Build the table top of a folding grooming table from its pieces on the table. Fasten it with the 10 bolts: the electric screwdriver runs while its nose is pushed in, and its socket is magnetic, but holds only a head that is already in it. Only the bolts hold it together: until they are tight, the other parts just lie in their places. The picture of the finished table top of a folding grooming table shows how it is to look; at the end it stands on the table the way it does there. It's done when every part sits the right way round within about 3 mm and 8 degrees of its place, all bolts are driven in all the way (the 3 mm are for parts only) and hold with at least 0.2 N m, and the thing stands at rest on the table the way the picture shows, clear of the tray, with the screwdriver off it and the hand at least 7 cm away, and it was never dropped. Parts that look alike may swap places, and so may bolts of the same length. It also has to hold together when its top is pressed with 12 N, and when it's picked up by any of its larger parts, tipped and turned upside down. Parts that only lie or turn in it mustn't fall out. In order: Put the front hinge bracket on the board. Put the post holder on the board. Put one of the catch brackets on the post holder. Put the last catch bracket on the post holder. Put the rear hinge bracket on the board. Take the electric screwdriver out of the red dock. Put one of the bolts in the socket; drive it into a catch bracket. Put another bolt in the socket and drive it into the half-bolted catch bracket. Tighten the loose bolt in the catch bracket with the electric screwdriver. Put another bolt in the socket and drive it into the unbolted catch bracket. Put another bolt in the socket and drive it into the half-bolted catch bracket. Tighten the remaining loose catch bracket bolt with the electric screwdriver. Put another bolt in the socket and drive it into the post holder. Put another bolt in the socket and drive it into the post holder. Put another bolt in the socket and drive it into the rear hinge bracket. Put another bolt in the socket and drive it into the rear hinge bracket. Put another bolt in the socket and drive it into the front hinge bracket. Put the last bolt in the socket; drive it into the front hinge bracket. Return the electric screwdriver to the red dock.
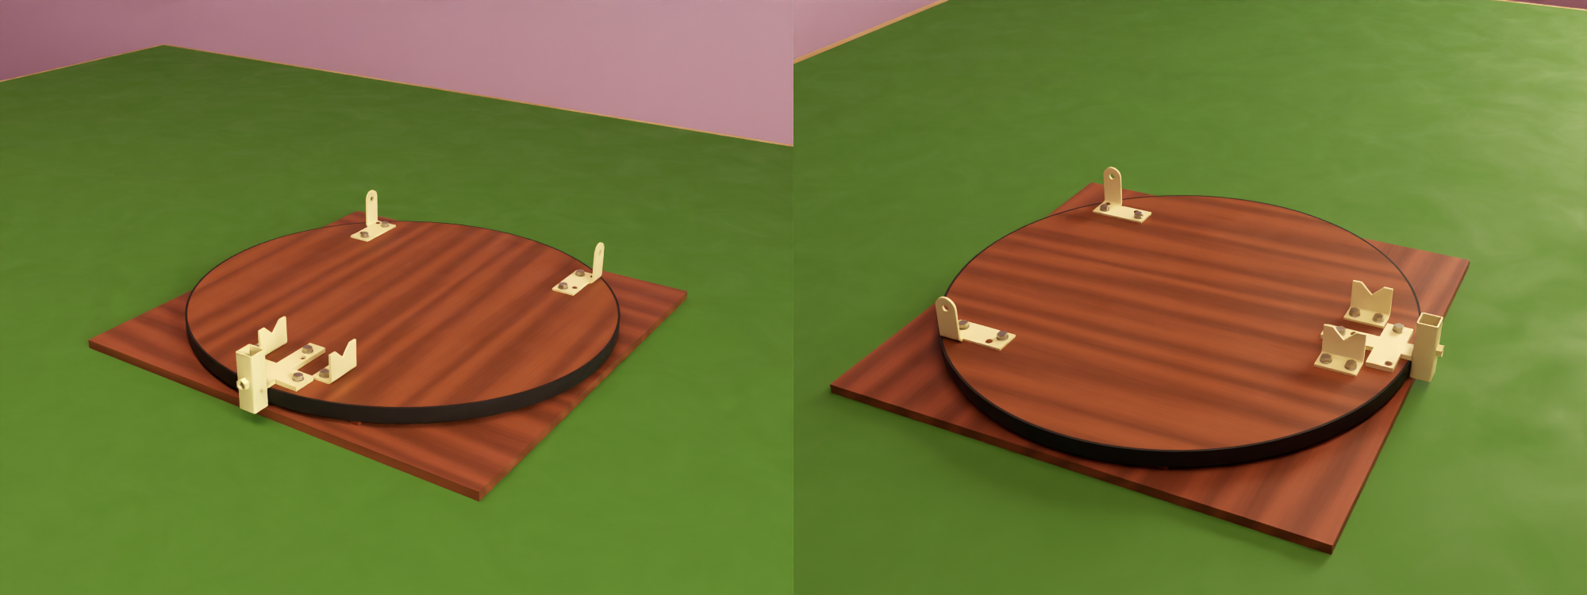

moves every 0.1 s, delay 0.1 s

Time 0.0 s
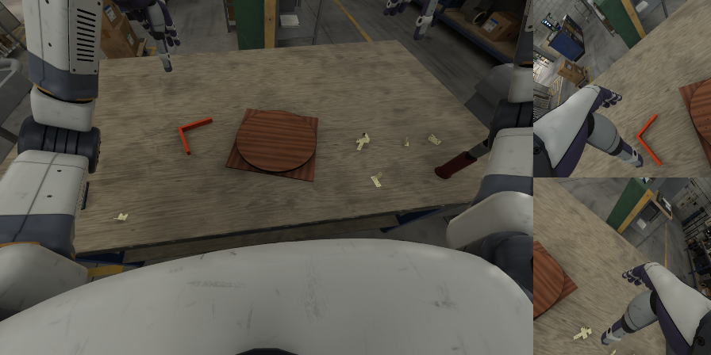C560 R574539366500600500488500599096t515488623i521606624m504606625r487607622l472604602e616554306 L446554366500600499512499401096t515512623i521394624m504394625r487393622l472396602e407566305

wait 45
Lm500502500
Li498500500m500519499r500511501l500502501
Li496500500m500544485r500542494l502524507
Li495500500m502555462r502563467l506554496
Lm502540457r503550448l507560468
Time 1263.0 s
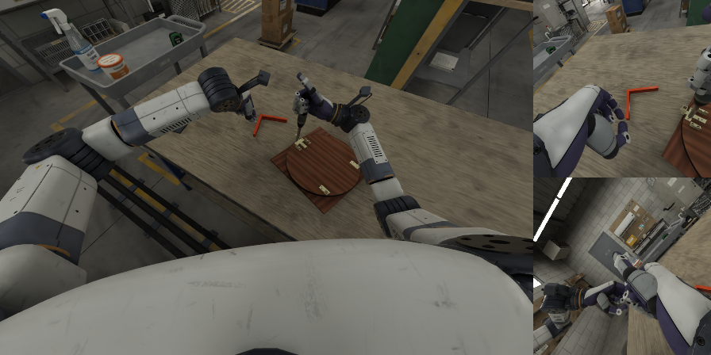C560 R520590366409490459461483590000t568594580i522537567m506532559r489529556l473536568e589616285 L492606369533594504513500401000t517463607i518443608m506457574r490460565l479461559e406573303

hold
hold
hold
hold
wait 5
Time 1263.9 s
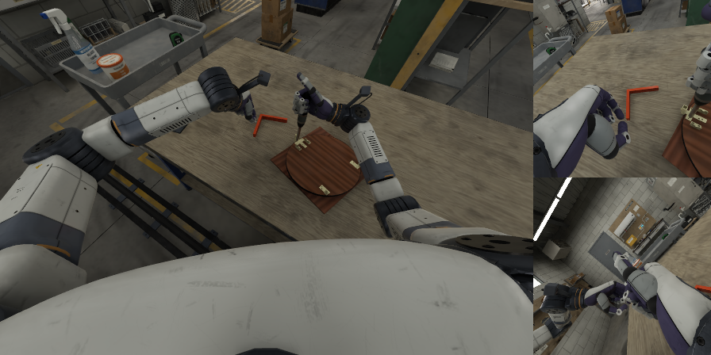C560 R520590366409491459461483590000t568594580i522537567m506532559r489529556l473536568e589615285 L492606369533594504512499401000t517463607i518443608m506457574r490460566l479461559e406573303

hold
hold
hold
hold
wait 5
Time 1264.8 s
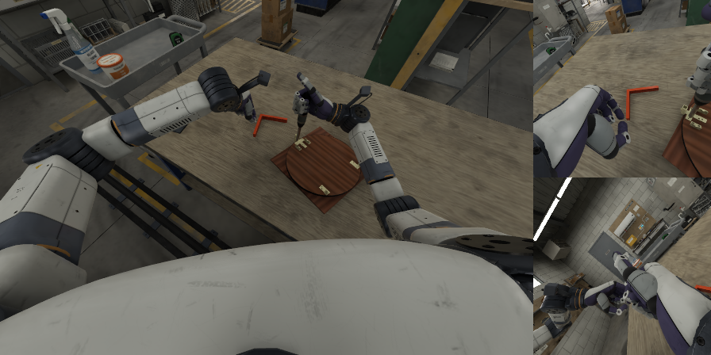C560 R520590366409491459461483590000t568594580i522537567m506532559r489529556l473536568e589615285 L492606369533594504512499401000t517463607i518443608m506457574r490460565l479461559e406573303

hold
hold
hold
hold
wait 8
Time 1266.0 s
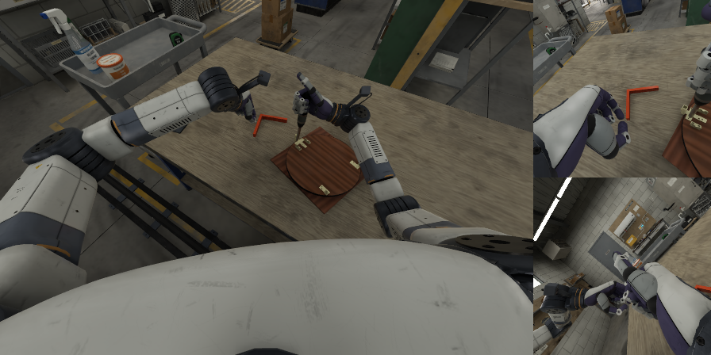C560 R520590366409491459461483590000t568594580i522537567m506532559r489529556l473536568e589615285 L492606369533594504512499401000t517463607i518443608m506457574r490460565l479461559e406573303

hold
hold
hold
hold
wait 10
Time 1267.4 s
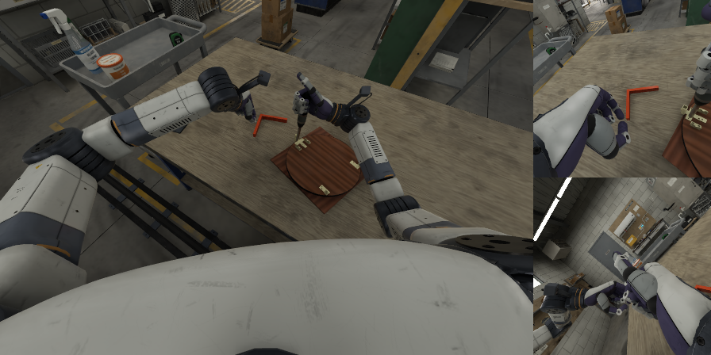C560 R520590366409491459461483590000t568594580i522537567m506532559r489529556l473536568e589615285 L492606369533594504512499401000t517463607i518443608m506457574r490460565l479461559e406573303

hold
hold
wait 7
R500500500
R501501501
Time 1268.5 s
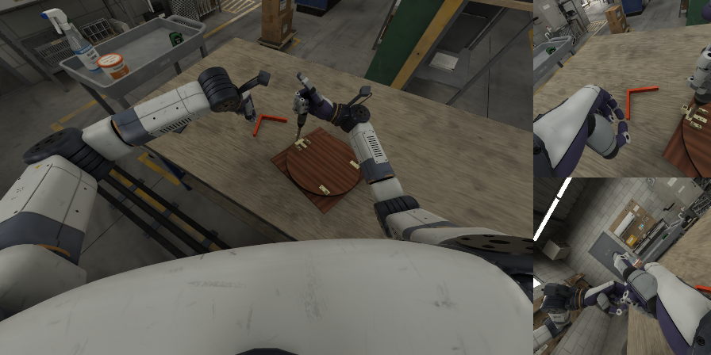C560 R520590366409491459461483590000t568594580i522537567m506532559r489529556l473536568e589615285 L492606369533594504512499401000t517463607i518443608m506457574r490460565l479461559e406573303

R501502502
R501504501e503498501
R501505501
R501505500
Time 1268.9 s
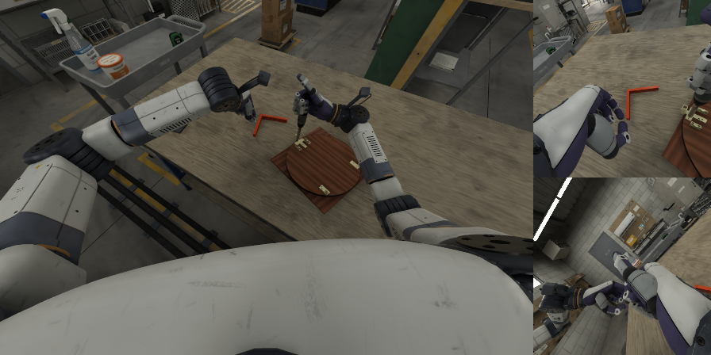C560 R521592366409491459461483590000t568594580i522537567m506532559r489529556l473536568e589615285 L492606369533594504512499401000t517463607i518443608m506457574r490460565l479461559e406572303

R500503500
hold
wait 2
R500500500
hold
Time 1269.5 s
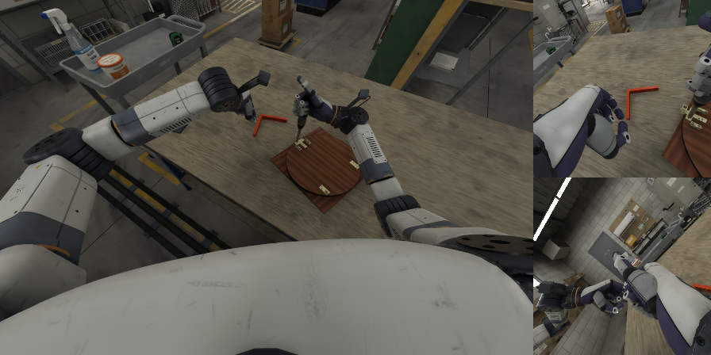C560 R521593367409491459461483590000t568594580i522537567m506532559r489529556l473536568e589615285 L492606369533594504512499401000t517463607i518443608m506457574r490460565l479461559e406572303

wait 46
R500501500
hold
R500501499
R500501499
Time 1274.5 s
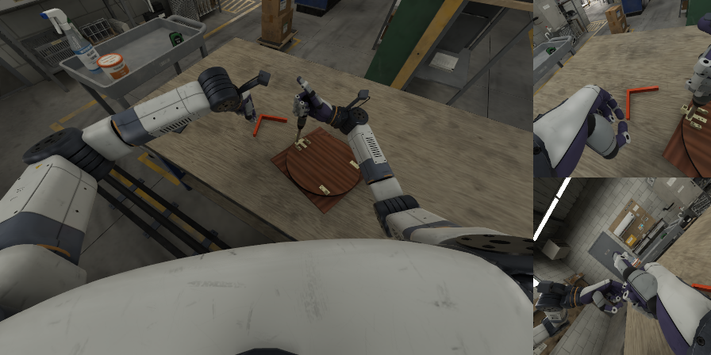C560 R521594367409491459461483590000t568594580i522537567m506532559r489529556l473536568e589615285 L492606369533594504512499401000t517463607i518443608m506457574r490460565l479461559e406573303

R500501500
hold
hold
hold
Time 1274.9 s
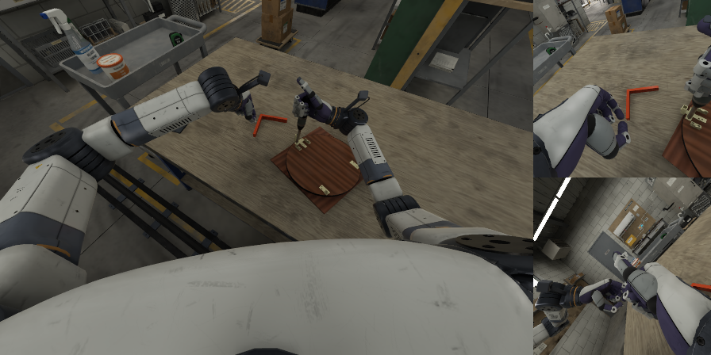C560 R521594367409490459461483590000t568594580i522537567m506532559r489529556l473536568e589616285 L492606369533594504512500401000t517463607i518443608m506457574r490460565l479461559e406572303

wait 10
R500501499
R500503499
R500504499
R500503500
hold
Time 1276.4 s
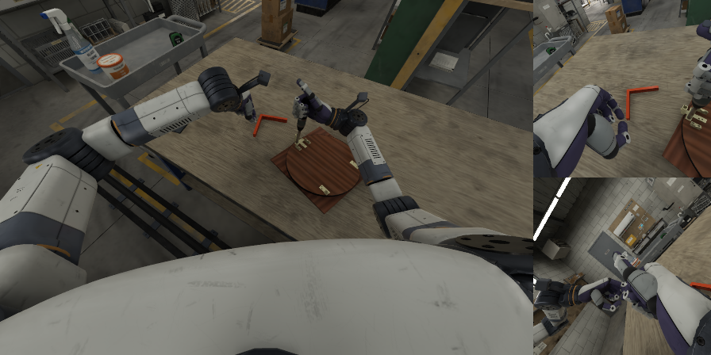C560 R521595367409491459461483590000t568594580i522537567m506532559r489529556l473536568e589616285 L492606369533594504512499401000t517463607i518443608m506457574r490460565l479461559e406573303

hold
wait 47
R500502500
R500504500
R500505501
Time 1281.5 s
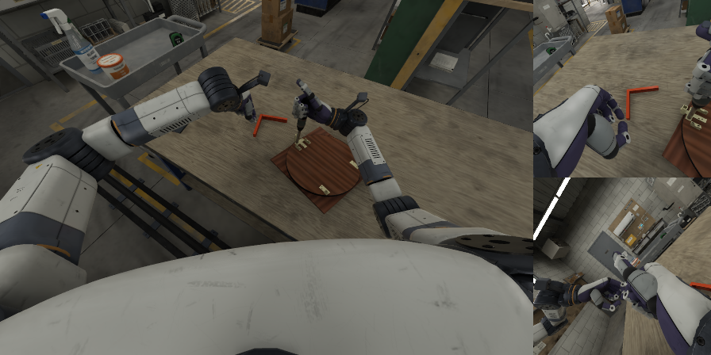C560 R521596367409491459461483590000t568594580i522537567m506532559r489529556l473536568e589616285 L492606369533594504512500401000t517463607i518443608m506457574r490460565l479461559e406573303

R501505501
R501505501
hold
hold
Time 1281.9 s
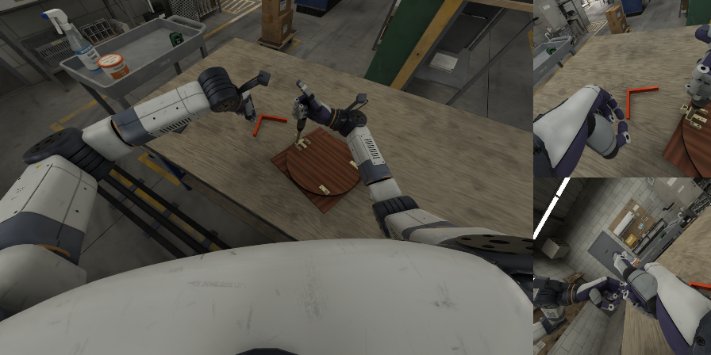C560 R521596367409491459461483590000t568594580i522537566m506532559r489529557l473536568e589616285 L492606369533594504512500401000t517463607i518443608m506457574r490460565l479461559e406573303

hold
R501504502
hold
R500504501
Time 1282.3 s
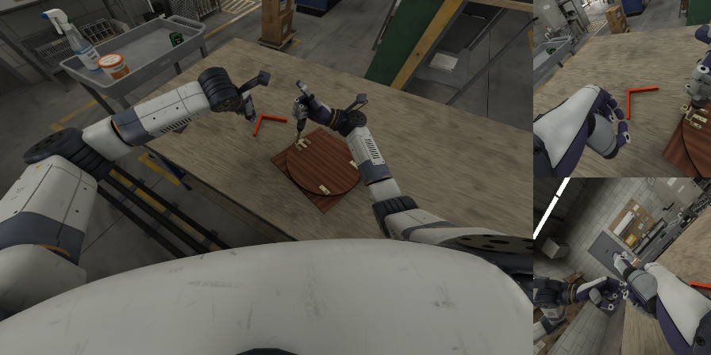C560 R521597367409491459461483590000t568594580i522537566m506532559r489529557l473536568e588616285 L492606369533594504512500401000t517463607i518443608m506457574r490460565l479461559e406573303

hold
hold
hold
hold
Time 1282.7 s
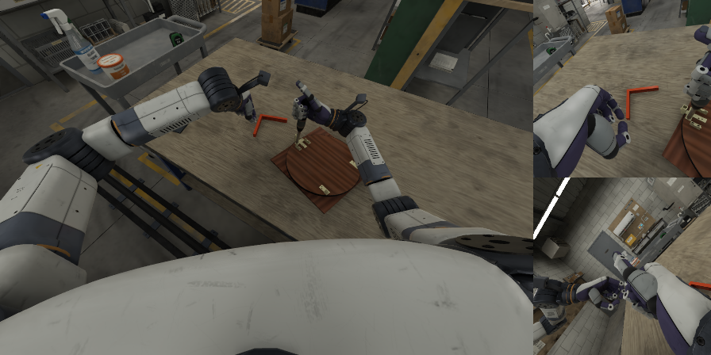C560 R521597367409492459461483590000t568594580i522537566m506532559r489529556l473536568e588616285 L492606369533594504512500401000t517463607i518443608m506457574r490460565l479461559e406573303

hold
R501504501
hold
hold
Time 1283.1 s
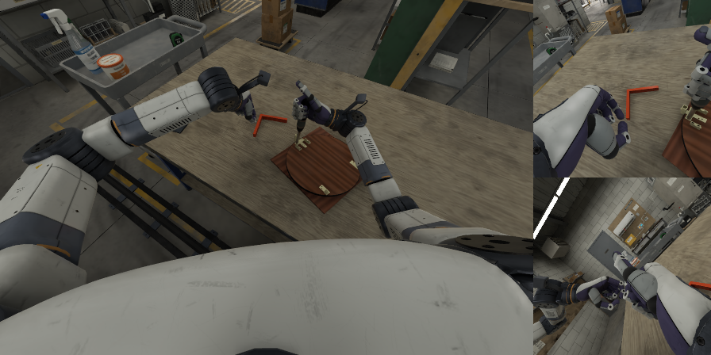C560 R521597367409492459461483590000t568594580i522537566m506532559r489529556l473536568e588616285 L492606369533594504512500401000t517463607i518443608m506457574r490460566l479461559e406573303

hold
hold
R501504501
hold
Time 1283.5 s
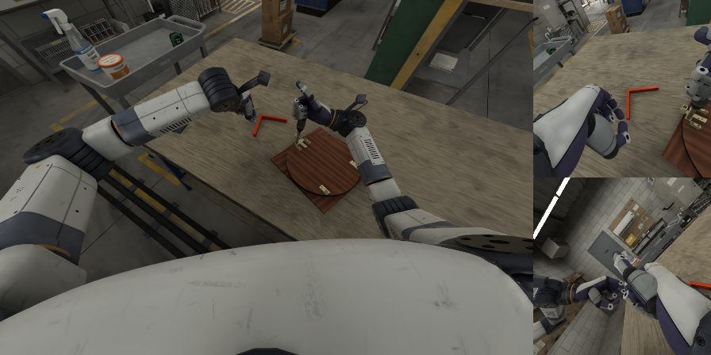C560 R521597367409492459461483590000t568594580i522537566m506532559r489529556l473536568e588616285 L492606369533594504512500401000t517463607i518443608m506457574r490460565l479461559e406573303

hold
hold
R501504501
hold
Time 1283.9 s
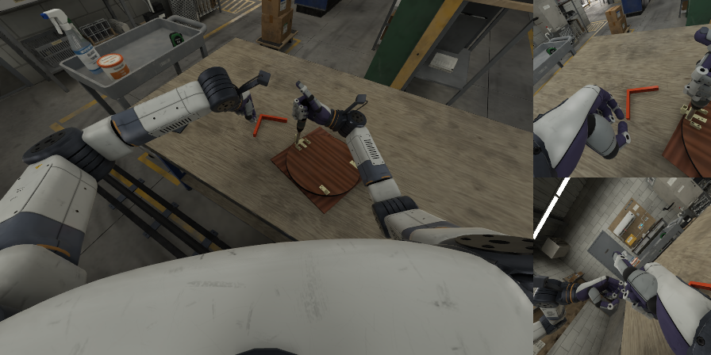C560 R521597367409492459461483590000t568594580i522537566m506532559r489529556l473536568e588616285 L492606369533594504512500401000t517463607i518443608m506457574r490460565l479461559e406573303

R501504501
hold
hold
R501504501
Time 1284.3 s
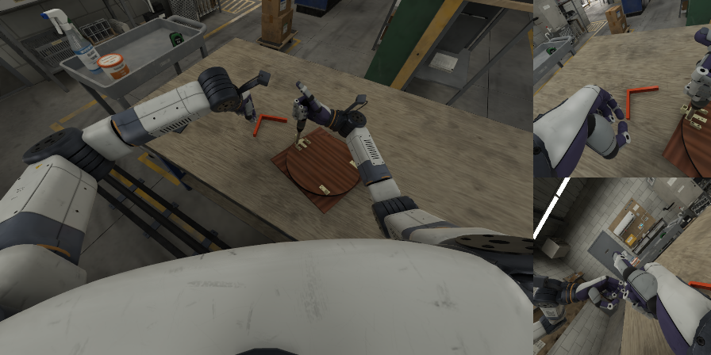C560 R521597367409492459461482590000t568594580i522537566m506532559r489529556l473536568e588616285 L492606369533594504512500401000t517463607i518443608m506457574r490460565l479461559e406573303

hold
hold
R501504502
Ri500500496
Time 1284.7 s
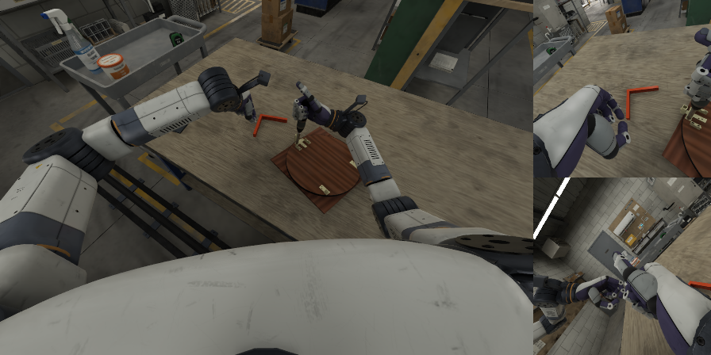C560 R521597367409491459461482590000t568594580i522537566m506532559r489529556l473536568e588616285 L492606369533594504512500401000t517463607i518443608m506457574r490460565l479461559e406573303

R501504501r500502496
Rl500501496
hold
R500505501
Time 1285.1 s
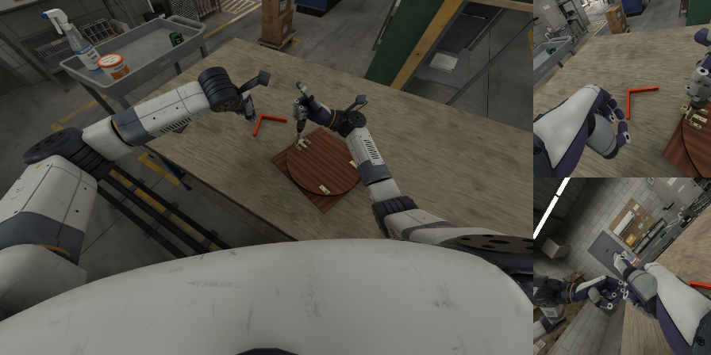C560 R521598367409492459461482590000t568594579i522536566m506532559r489529556l473536568e588616285 L492606369533594504512500401000t517463607i518443608m506457574r490460565l479461559e406573303

hold
hold
R501504501
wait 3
R501503501
R501502501
R501500501
R501499501
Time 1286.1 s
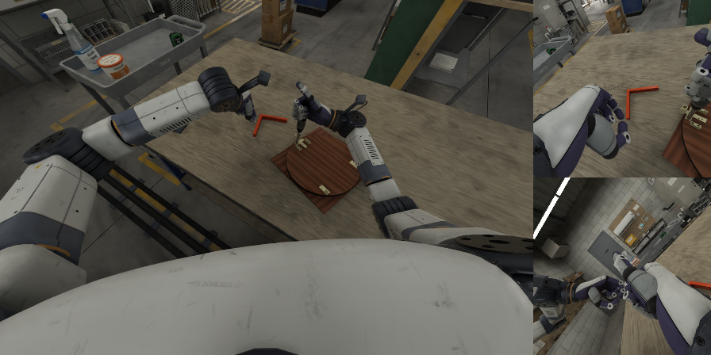C560 R521597367409492459461482590000t568594579i522536566m506532559r489529556l473536568e588616285 L492606369533594504512500401000t517463607i518443608m506457574r490460565l479461559e406573303

hold
hold
R501501501
hold
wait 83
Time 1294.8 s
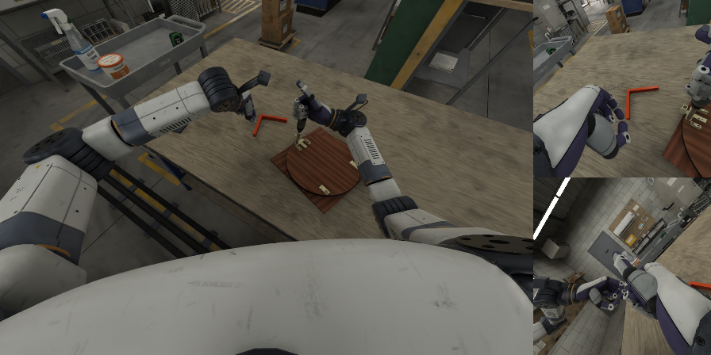C560 R521597367409491459461483590000t568594579i522536566m506532559r489529556l473536568e588616285 L492606369533594504512500401000t517463607i518443608m506457574r490460565l479461559e406573303

hold
hold
hold
hold
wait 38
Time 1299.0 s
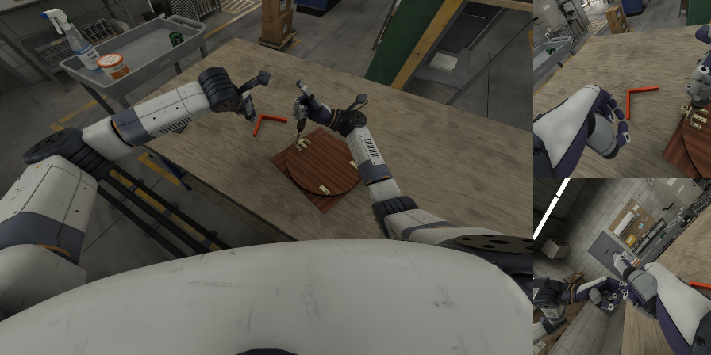C560 R521597367409491459461483590000t568594579i522536566m506532559r489529556l473536568e588616285 L492606369533594504512500401000t517463607i518443608m506457574r490460565l479461559e406573303

hold
hold
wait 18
R500500500 L492502498500504500500
R500499500 L481503494501510500500
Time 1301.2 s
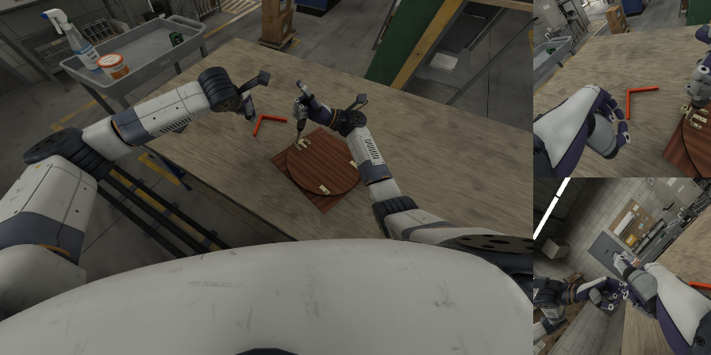C560 R521597367409491459461483590000t568594579i522536566m506532559r489529556l473536568e588616285 L492606369533594504512500401000t517463607i518443608m506457574r490460565l479461559e406573303

R500497501 L466504490501516501500
R500494501 L457505488501520501500
R500484500 L453505486501523501500
R500472499 L453504484501524501500
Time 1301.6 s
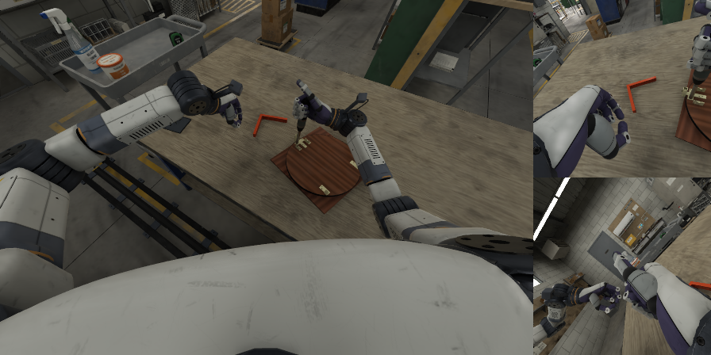C560 R521595367409490459461483591000t568594580i522536566m506532559r489529556l473536568e588616284 L478608365532595497488501401000t517463607i518443608m506457574r490460566l479461559e394572295

R495464497501499501500 L452504484502524502500e466488468
R488458494501497504500 L452506485502524502500
R480455490500494507500 L450506486501525501500
R475456487500493509500e488498511 L450506486501525501500
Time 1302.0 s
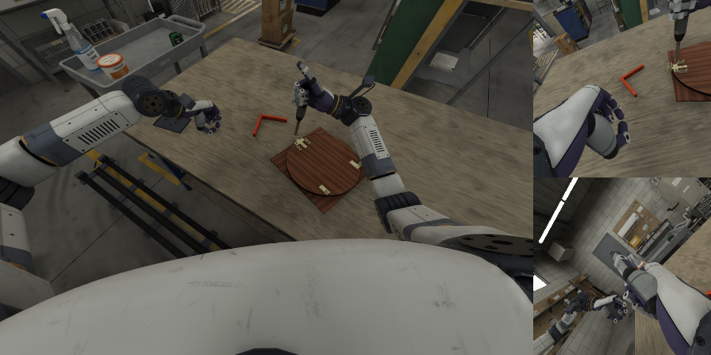C560 R518580365411487456459481589000t568594580i522536566m506532559r489529556l473536568e589614287 L458610358527596489456502410000t517463607i518443608m506457574r490460566l479461559e379568282

R473458485500492510500 L450505485501524501500
R473457484500492511500 L450506484501524502500
R474460484500492511500 L450505484502525502500
R475462485501492510500 L449505484502525502500
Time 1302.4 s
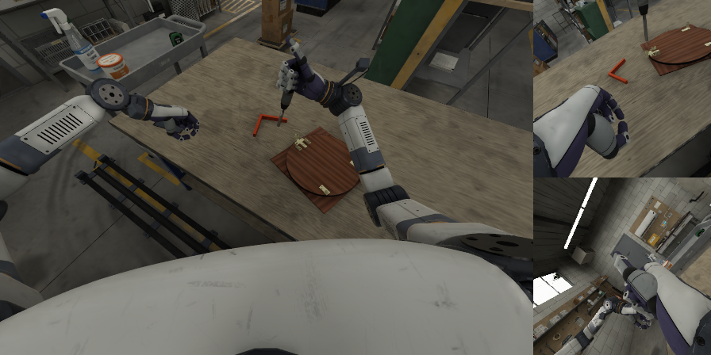C560 R507562359419474447453475584000t568594580i522536566m506532559r489529556l473536568e583614292 L438612352520596483428503430000t517463607i518443608m506457574r490460566l479461559e373568273

R477467487501493508500 L452505485501524502500
R480470490500495507500 L458506486501522502500
R484476492500496506500 L464506488501519502500e500497501
R488481493500497505500 L468504489501517502500
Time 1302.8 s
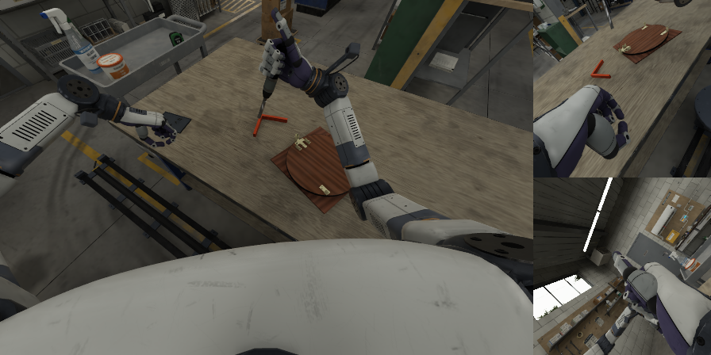C560 R499549354428466440449469580000t568594580i522536566m506532559r489529556l473536568e574613296 L419614346513597480410503457000t517463607i518443608m506457574r490460566l479461559e372568269

R492488496500498503500 L473503491500514501500
L479502493500511501500
L488501496500507501500
hold
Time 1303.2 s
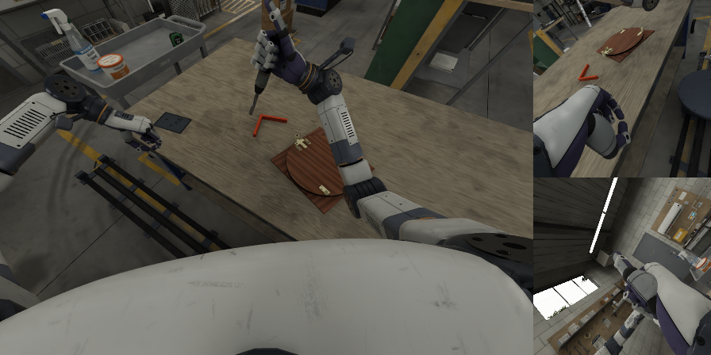C560 R496545353431463438448467579000t568594580i522536566m506532559r489529556l473536568e570613298 L408616343508597479403502474000t517463607i518443608m506457574r490460566l479461559e372568270

L499500500
R500499499 L500500500
hold
hold
hold
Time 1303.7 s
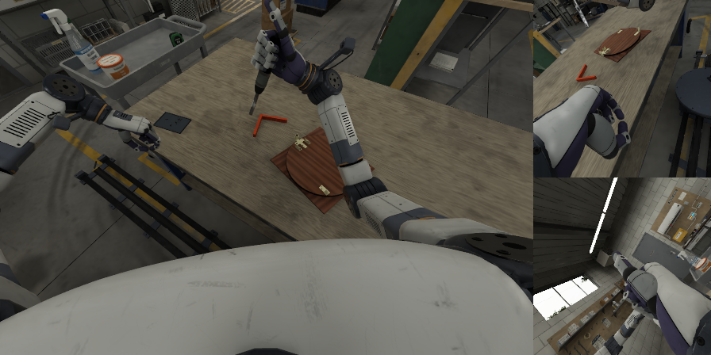C560 R496545353431463438448467579000t568594580i522536566m506532559r489529556l473536568e570613298 L408616342507597479403502475000t517463607i518443608m506457574r490460566l479461559e372568270

B500501499
B505506495
B512514487
B520524479
B526533472
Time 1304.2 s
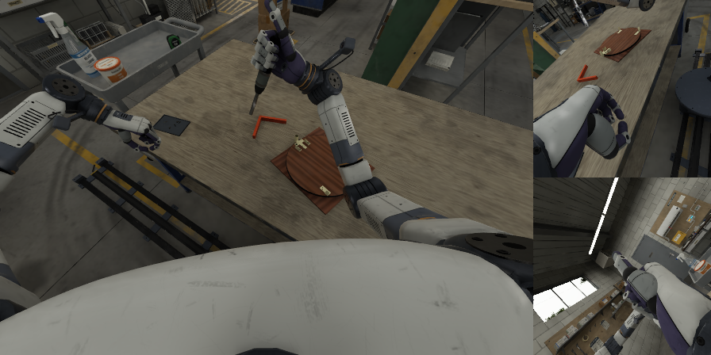C560 R496545353431463438448467579000t568594580i522536566m506532559r489529556l473536568e570613298 L407615343507597479403501475000t517463607i518443608m506457574r490460566l479461559e372568269

B531541466
B535547461
B536551458
B535554456
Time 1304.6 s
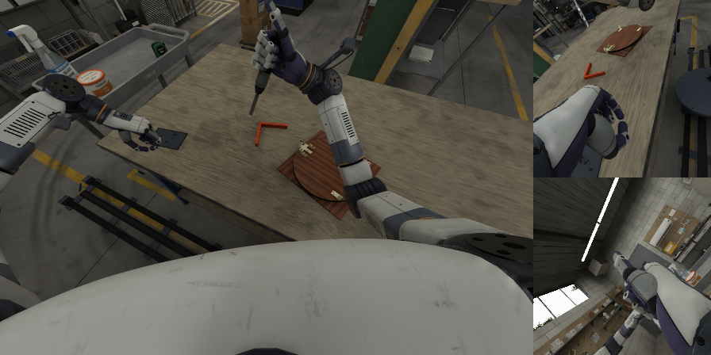C560 R496545353431463438448467579000t568594580i522536566m506532559r489529556l473536568e572613297 L408616342507597478403501475000t517463607i518443608m506457574r490460566l479461559e374568267

B534556456
B531554458
R500499499501499501500 B527550461
R502499499 B522546465
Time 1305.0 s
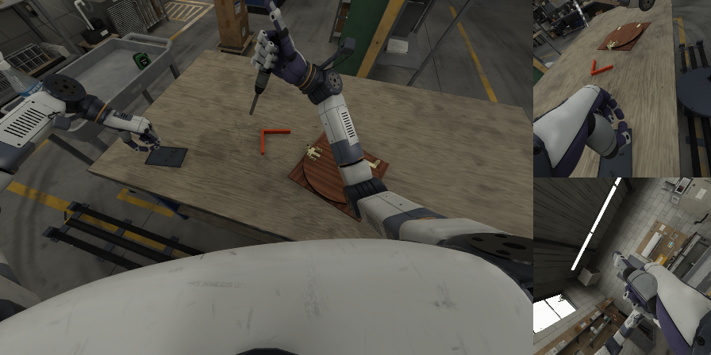C560 R496545353431463438448467579000t568594580i522536566m506532559r489529556l473536568e572613297 L408616342507597478403502475000t517463607i518443608m506457574r490460566l479461559e375568267

B517539471
B513530478
B508519486
B503508494
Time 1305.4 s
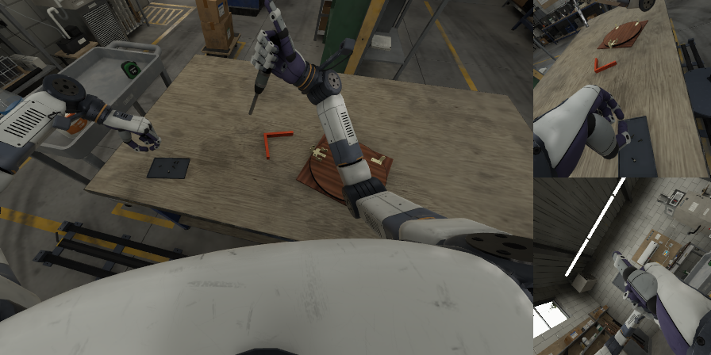C560 R496545353431463438448466578000t568594580i522536566m506532559r489529556l473536568e571613298 L408616342507597478403502475000t517463607i518443608m506457574r490460566l479461559e373568269

hold
hold
hold
R499500500500501499500
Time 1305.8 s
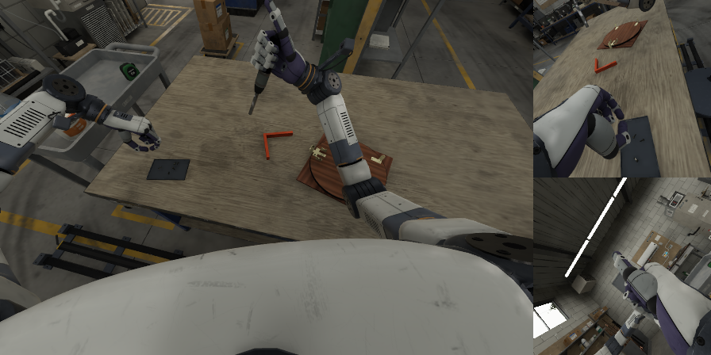C560 R496545353431462438448466578000t568594580i522536566m506532559r489529556l473536568e569613298 L407616343507597479403501475000t517463607i518443608m506457574r490460566l479461559e371568270

hold
hold
hold
hold
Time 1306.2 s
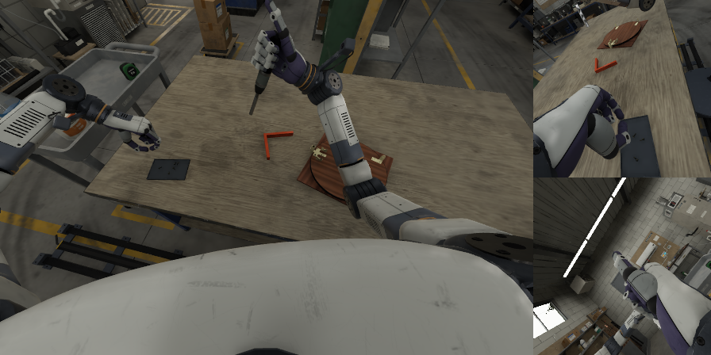C560 R496545352431463438448466579000t568594580i522536566m506532559r489529556l473536568e570613297 L408616342507597478403502475000t517463607i518443608m506457574r490460566l479461559e372568270

hold
R499499500
R500499499
hold
hold
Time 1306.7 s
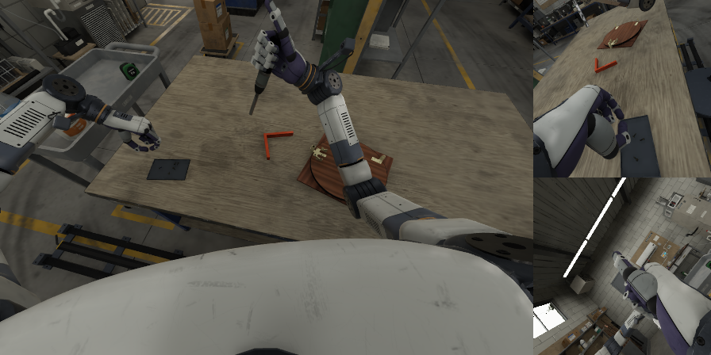C560 R496545352431463438448467579000t568594580i522536566m506532559r489529556l473536568e570613297 L408616342507597478403502475000t517463607i518443608m506457574r490460566l479461559e372568270

hold
hold
L499508501
L498521504
L498534506
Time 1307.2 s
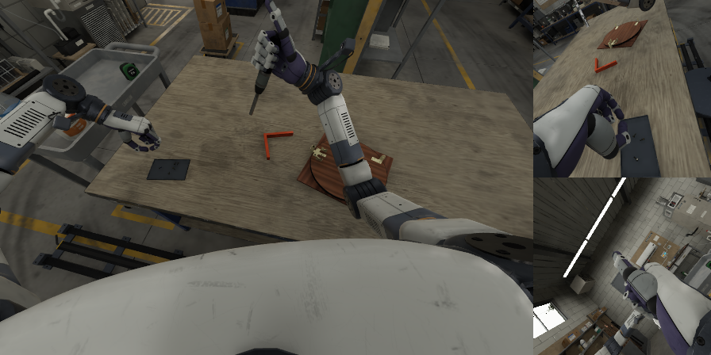C560 R496545352431463438448467579000t568594580i522536566m506532559r489529556l473536568e570613297 L407617343507597479403502475000t517463607i518443608m506457574r490460566l479461559e372568270

L497542508
L497543508
L497539505
L498532503
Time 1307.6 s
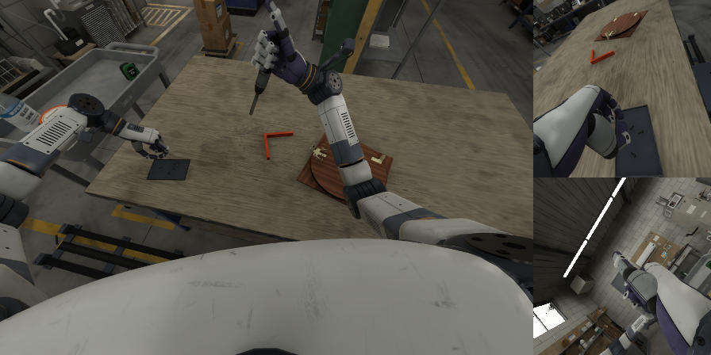C560 R496545352431463438448467579000t568594580i522536566m506532559r489529556l473536568e570613297 L406633345507597478403502475000t517463607i518443608m506457574r490460566l479461559e376575274

L499526501
L500517500
L500508499
L500501500
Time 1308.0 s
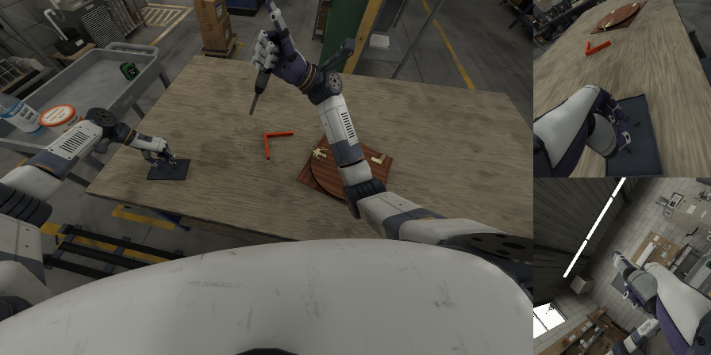C560 R496545352431463438448467579000t568594580i522536566m506532559r489529556l473536568e570613297 L406644346507597478403502475000t517463607i518443608m506457574r490460566l479461559e380579276

hold
hold
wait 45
L501503496500502500500e498498499
L502508490500503500500
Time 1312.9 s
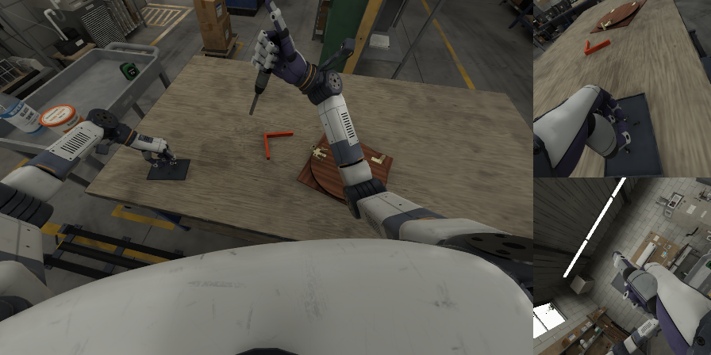C560 R496545352431463438448467579000t568594580i522536566m506532559r489529556l473536568e570613297 L406644346507597479403502475000t517463607i518443608m506457574r490460566l479461559e380580276

L502512489500503500500
L501514493
L501510497
L500505499
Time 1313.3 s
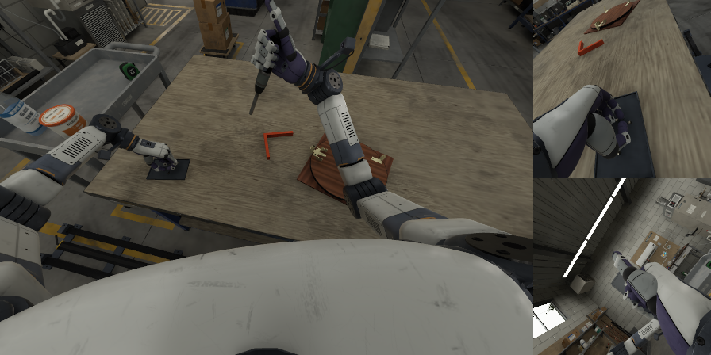C560 R496545352431463438448467579000t568594580i522536566m506532559r489529556l473536568e570613298 L407648343506597478402502479000t517463607i518443608m506457574r490460566l479461559e379580275

R500500500 L500501500
hold
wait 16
L500501500
L499503500
